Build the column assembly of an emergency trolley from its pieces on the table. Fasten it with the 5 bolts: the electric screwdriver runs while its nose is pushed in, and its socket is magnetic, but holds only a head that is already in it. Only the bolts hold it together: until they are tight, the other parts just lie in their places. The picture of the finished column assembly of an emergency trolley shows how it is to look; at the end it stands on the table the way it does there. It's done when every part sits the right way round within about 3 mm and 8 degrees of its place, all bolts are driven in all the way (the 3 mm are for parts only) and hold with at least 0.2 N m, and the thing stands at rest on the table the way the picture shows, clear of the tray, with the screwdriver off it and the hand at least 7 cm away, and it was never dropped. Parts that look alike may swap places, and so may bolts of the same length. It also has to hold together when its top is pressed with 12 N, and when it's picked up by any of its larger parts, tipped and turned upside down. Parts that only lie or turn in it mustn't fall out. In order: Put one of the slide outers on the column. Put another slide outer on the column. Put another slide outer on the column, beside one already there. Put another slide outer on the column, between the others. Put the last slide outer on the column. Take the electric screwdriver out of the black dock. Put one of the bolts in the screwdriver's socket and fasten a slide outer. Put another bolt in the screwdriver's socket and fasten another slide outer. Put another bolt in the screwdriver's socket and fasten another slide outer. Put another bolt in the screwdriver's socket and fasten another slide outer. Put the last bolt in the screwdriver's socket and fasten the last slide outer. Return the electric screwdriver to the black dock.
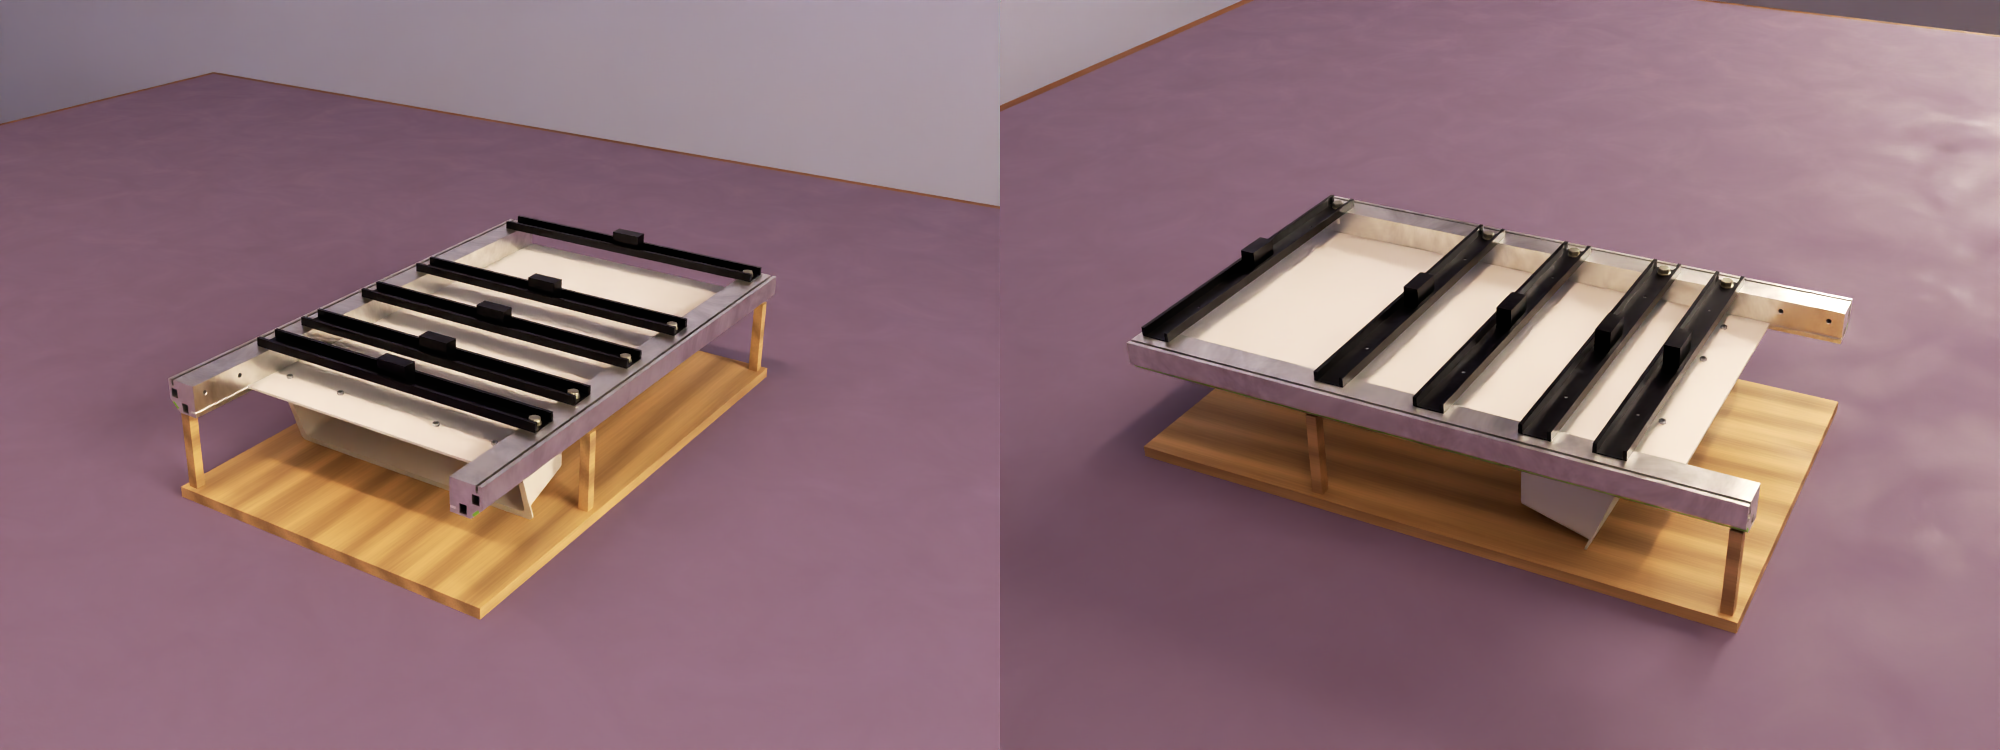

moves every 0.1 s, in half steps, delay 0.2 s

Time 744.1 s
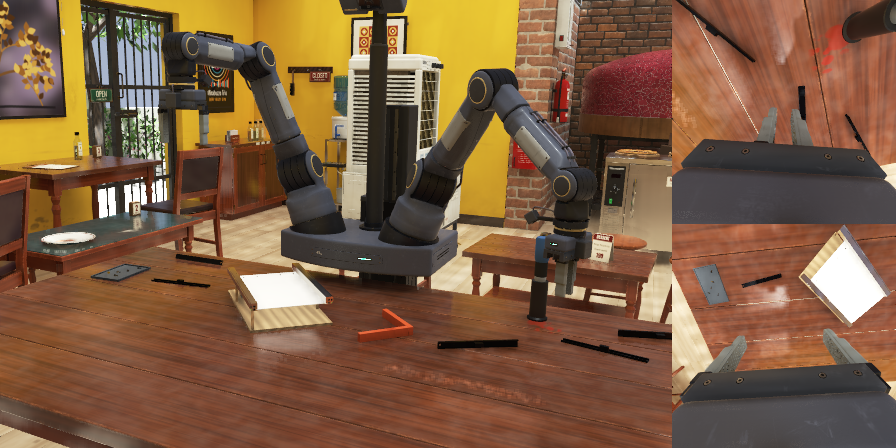C512 R405540657501600500590500457110e442487726 L627613578499600501573500569020e592507630

L568544486499482498500
L555546490499486498500
L533546496497490499500
L517542499
L507536501500498500500
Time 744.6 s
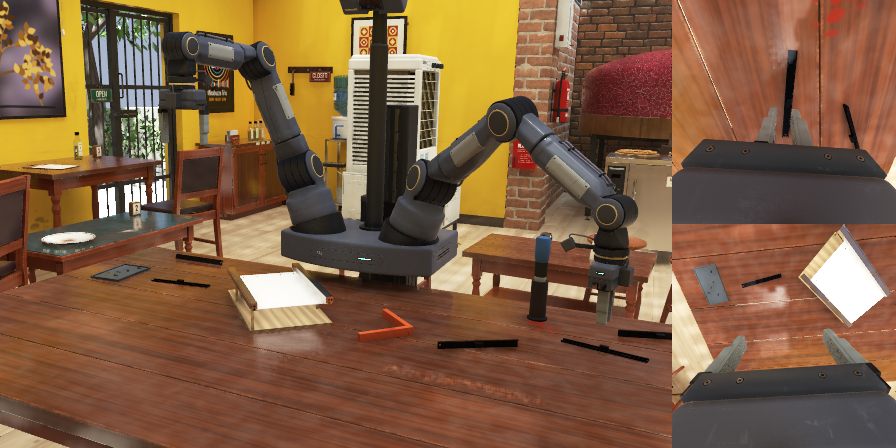C512 R405540657501600500590500457110e442487726 L643624574500600500562500578020e599520623

L502526504
L498518505
L498508505
L499502503
hold
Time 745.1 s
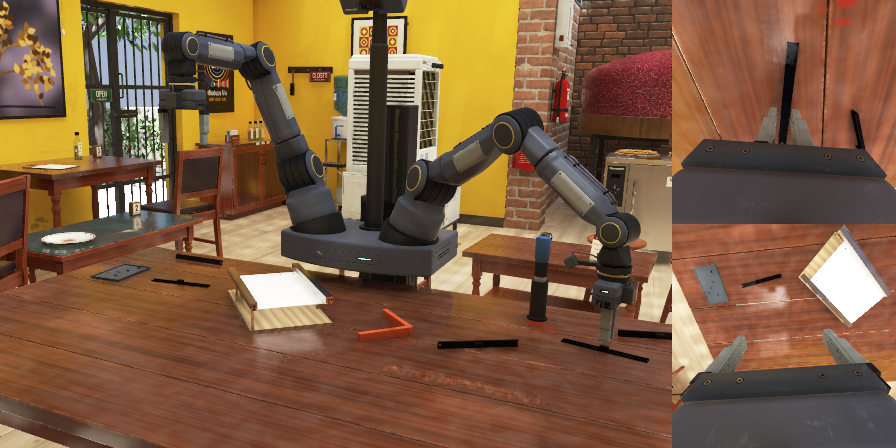C512 R405540657500600500590500457110e442487726 L644633574499600500561500579020e602526620

hold
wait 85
L500502504
L501508506
L499514507
L498516505
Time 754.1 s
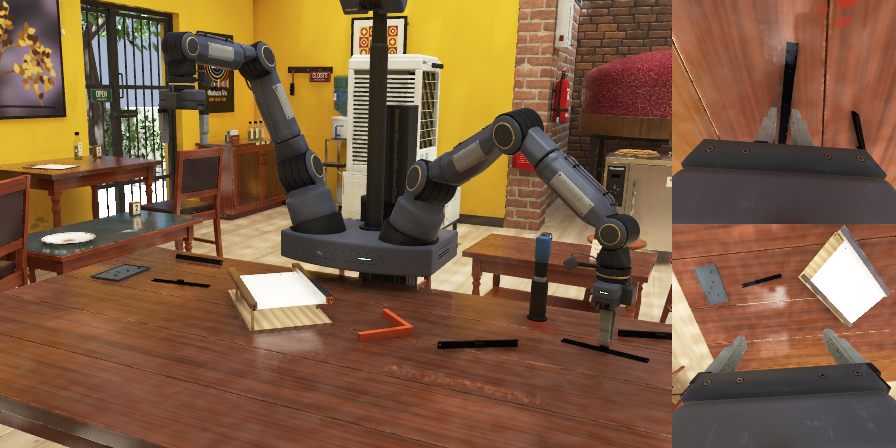C512 R405540657500600500590500457110e442487726 L644633575500600500561500579020e602527620

L500514504
L502510504
L501506502
L498502501
hold
